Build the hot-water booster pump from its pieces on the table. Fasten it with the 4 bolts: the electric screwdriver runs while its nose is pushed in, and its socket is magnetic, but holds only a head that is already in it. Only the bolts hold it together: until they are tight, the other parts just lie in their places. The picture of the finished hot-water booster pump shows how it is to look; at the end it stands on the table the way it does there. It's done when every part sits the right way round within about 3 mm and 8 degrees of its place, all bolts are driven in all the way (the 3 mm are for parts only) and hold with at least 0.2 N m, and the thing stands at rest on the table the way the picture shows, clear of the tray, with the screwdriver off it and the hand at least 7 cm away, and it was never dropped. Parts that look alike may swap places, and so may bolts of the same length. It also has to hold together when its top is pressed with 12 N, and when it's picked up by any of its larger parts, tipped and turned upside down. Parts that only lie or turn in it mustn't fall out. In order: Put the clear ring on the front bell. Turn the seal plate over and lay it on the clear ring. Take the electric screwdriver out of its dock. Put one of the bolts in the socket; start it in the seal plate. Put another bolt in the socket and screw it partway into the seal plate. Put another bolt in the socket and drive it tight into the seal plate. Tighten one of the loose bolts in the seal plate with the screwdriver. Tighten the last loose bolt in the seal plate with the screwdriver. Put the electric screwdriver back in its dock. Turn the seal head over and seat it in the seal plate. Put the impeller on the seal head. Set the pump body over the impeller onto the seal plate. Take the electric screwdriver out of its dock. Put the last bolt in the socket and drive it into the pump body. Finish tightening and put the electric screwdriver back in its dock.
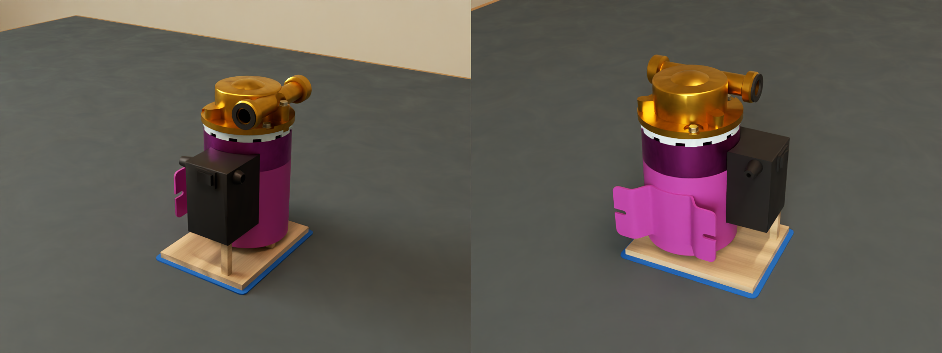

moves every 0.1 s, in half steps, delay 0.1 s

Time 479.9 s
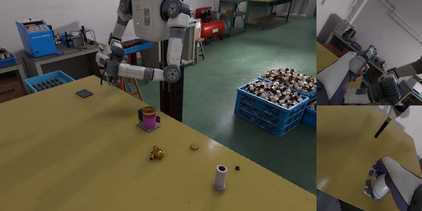C530 R422659594512599497422508437005t518533606i518561608m506544574r490540566l479539559e414609693 L414600587510508599597520489000t566405580i522453581m505456580r488463575l471457574e512619540

R537500515506532515500 L457454510516482489500e487492483
R534498511506528513500 L463462508514484490500
R531498508505522511500 L471468508512488492500
R525500508502518508500 L477474508511490493500
R519502507502514506500 L481478507509492493500
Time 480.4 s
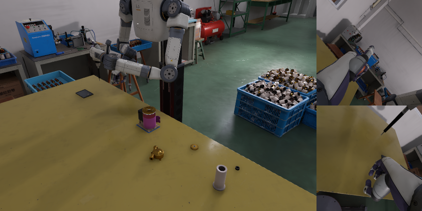C530 R430658597502600499410501457005t518533606i518561608m506544574r490540566l479539559e428617689 L404590589498494600599512503000t566405580i522453581m505456580r488463575l471457574e509619540

R510502506504510505500 L487484506505494496500
L494492502501496498500
hold
hold
hold
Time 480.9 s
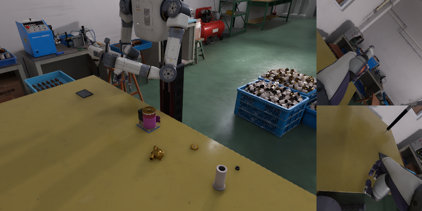C530 R431659598499600500408500461005t518533606i518561608m506544574r490540566l479539559e431618688 L403588590494492599599510506000t566405580i522453581m505456580r488463575l471457574e508619540

hold
B500502500
B500508500
B500518500
B500529500
R507498494500500500500 B501538500
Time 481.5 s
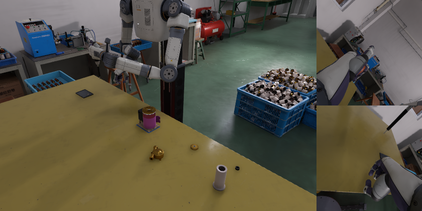C530 R434659595500600500408500461005t518533606i518561608m506544574r490540566l479539559e435618683 L405588587494492600599510506000t566405580i522453581m505456580r488463575l471457574e513619535

B501547500
B500554500
R500500500 B500561500
B501566500
B501569500
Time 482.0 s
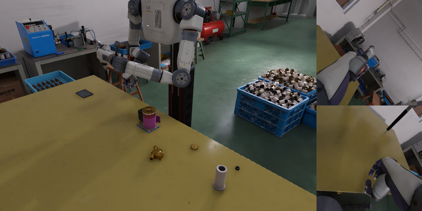C530 R452659575500600500408500461005t518533606i518561608m506544574r490540566l479539559e454618663 L424588567494492599599510506000t566405580i522453581m505456580r488463575l471457574e532619514

B501573500
B501572500
B501573500
B501571500
B501568500
